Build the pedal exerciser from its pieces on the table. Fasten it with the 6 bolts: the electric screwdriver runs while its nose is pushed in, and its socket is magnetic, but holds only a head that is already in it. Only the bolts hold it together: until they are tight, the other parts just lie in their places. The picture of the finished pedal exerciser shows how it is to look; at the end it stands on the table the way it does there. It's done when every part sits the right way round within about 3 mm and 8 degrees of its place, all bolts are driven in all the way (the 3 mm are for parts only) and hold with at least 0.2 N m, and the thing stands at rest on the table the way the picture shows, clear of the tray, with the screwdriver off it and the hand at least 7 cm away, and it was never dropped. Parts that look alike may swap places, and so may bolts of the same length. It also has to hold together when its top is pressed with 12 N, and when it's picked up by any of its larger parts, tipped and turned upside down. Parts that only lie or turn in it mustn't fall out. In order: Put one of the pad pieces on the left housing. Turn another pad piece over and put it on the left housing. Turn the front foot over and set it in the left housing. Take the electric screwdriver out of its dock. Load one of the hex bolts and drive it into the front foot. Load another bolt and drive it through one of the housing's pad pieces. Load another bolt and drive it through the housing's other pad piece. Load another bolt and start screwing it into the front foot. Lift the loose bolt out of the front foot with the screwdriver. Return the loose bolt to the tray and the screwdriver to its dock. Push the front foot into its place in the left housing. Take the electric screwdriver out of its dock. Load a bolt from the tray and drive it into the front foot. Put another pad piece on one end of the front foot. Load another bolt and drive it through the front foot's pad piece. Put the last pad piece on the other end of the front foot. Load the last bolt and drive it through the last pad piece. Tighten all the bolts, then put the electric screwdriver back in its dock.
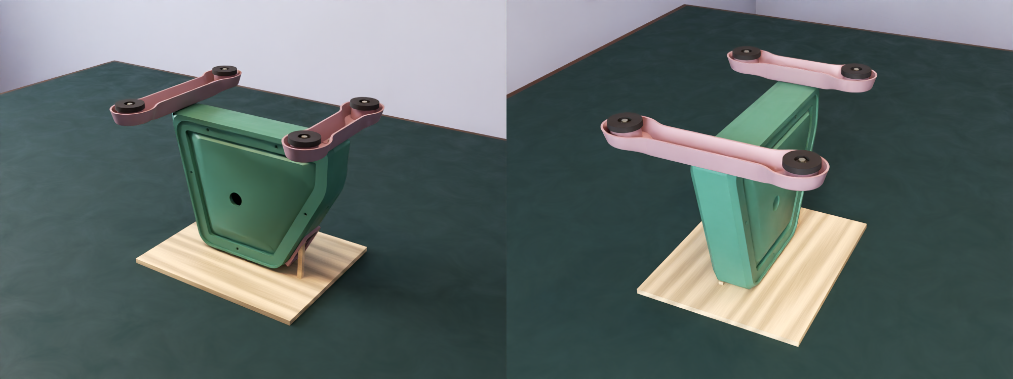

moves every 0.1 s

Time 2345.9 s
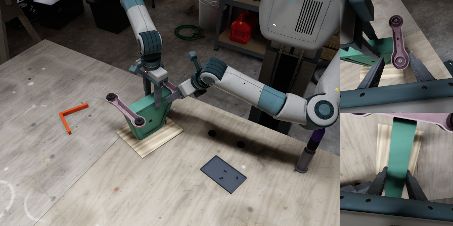C544 R486704479500600500434500575047e466616559 L507696480458578547574500567068e616664425

hold
hold
hold
hold
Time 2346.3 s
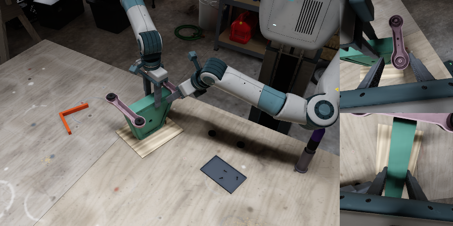C544 R486704478500600500434500575047e466616559 L507696480458578547574500567068e616664425

hold
hold
hold
hold
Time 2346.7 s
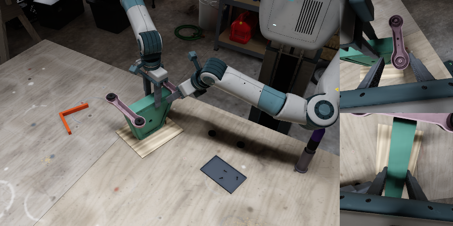C544 R486704478500600500434500575047e466616559 L507696480458578547574500567068e616664425

hold
hold
hold
hold
